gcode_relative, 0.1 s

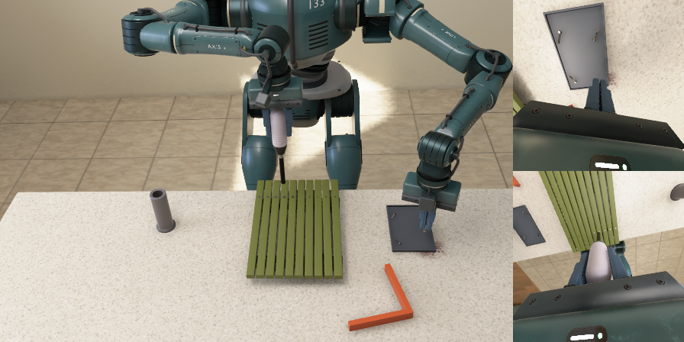R 421 -17 247, 0 0 -100, 3 -100 0, 34. L 519 306 59, 0 0 -100, 32 95 0, 2. Base. Camera 1444 103 988, -76 -13 -64, -10 99 -9

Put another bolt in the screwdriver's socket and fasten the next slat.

T1 G91 G1 X0.0 Y0.0 Z0.0 A0.0 B0.0 C0.0 S0.4
T2 G91 G1 X0.0 Y0.0 Z0.0 A0.0 B0.0 C0.0 S0.1
